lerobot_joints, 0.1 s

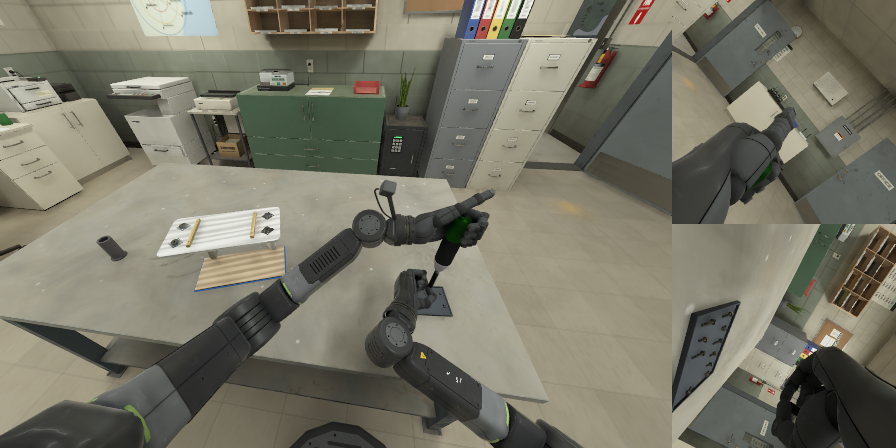R joints 26 21 -60 114 -50 -96 -7, 460 -186 883, 41 -89 -21, 91 42 0, 0, tips 18 41 106, 19 53 108, 7 44 69, -10 42 61, -22 40 55. L joints 52 0 -48 83 105 -40 32, 421 -229 1099, -61 -79 6, -80 60 -8, 0, tips 66 -95 79, 22 -44 80, 5 -41 79, -11 -38 77, -29 -46 78. Torso joints 279. Base. Head 7 38. Camera 104 9 1378, 75 10 -65, 13 -99 -1
{"right_j1.pos": 26.2, "right_j2.pos": 21.3, "right_j3.pos": -59.7, "right_j4.pos": 114.0, "right_j5.pos": -49.7, "right_j6.pos": -96.2, "right_j7.pos": -7.2, "right_grip.pos": 0, "right_thumb_x.pos": 18.1, "right_thumb_y.pos": 40.7, "right_thumb_z.pos": 105.8, "right_index_x.pos": 18.9, "right_index_y.pos": 53.4, "right_index_z.pos": 108.0, "right_middle_x.pos": 6.7, "right_middle_y.pos": 43.7, "right_middle_z.pos": 68.6, "right_ring_x.pos": -9.7, "right_ring_y.pos": 41.5, "right_ring_z.pos": 61.2, "right_little_x.pos": -21.5, "right_little_y.pos": 40.1, "right_little_z.pos": 55.0, "left_j1.pos": 51.5, "left_j2.pos": -0.1, "left_j3.pos": -47.5, "left_j4.pos": 83.2, "left_j5.pos": 104.6, "left_j6.pos": -39.8, "left_j7.pos": 31.8, "left_grip.pos": 0, "left_thumb_x.pos": 65.7, "left_thumb_y.pos": -95.0, "left_thumb_z.pos": 79.4, "left_index_x.pos": 21.8, "left_index_y.pos": -44.0, "left_index_z.pos": 80.2, "left_middle_x.pos": 5.0, "left_middle_y.pos": -41.5, "left_middle_z.pos": 79.2, "left_ring_x.pos": -11.2, "left_ring_y.pos": -38.3, "left_ring_z.pos": 77.4, "left_little_x.pos": -28.6, "left_little_y.pos": -46.4, "left_little_z.pos": 77.8, "t1.pos": 279.0, "forward.pos": 0.0, "left.pos": 0.0, "turn_left.pos": 0.0, "pan.pos": 7.4, "tilt.pos": 37.7}

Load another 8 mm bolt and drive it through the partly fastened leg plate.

{"right_j1.pos": 26.1, "right_j2.pos": 21.3, "right_j3.pos": -59.7, "right_j4.pos": 113.9, "right_j5.pos": -49.7, "right_j6.pos": -96.1, "right_j7.pos": -7.1, "right_grip.pos": 0, "right_thumb_x.pos": 18.1, "right_thumb_y.pos": 42.7, "right_thumb_z.pos": 104.5, "right_index_x.pos": 19.1, "right_index_y.pos": 51.8, "right_index_z.pos": 106.6, "right_middle_x.pos": 6.7, "right_middle_y.pos": 43.7, "right_middle_z.pos": 68.8, "right_ring_x.pos": -9.7, "right_ring_y.pos": 41.4, "right_ring_z.pos": 60.8, "right_little_x.pos": -21.5, "right_little_y.pos": 40.4, "right_little_z.pos": 54.2, "left_j1.pos": 51.7, "left_j2.pos": 0.6, "left_j3.pos": -48.4, "left_j4.pos": 84.6, "left_j5.pos": 102.9, "left_j6.pos": -37.5, "left_j7.pos": 34.1, "left_grip.pos": 1, "left_thumb_x.pos": 64.0, "left_thumb_y.pos": -95.7, "left_thumb_z.pos": 79.8, "left_index_x.pos": 21.5, "left_index_y.pos": -44.8, "left_index_z.pos": 75.8, "left_middle_x.pos": 5.6, "left_middle_y.pos": -42.6, "left_middle_z.pos": 74.1, "left_ring_x.pos": -11.2, "left_ring_y.pos": -38.7, "left_ring_z.pos": 72.7, "left_little_x.pos": -28.7, "left_little_y.pos": -45.9, "left_little_z.pos": 76.3, "t1.pos": 279.4, "forward.pos": 0.0, "left.pos": 0.0, "turn_left.pos": 0.0, "pan.pos": 7.4, "tilt.pos": 37.7}
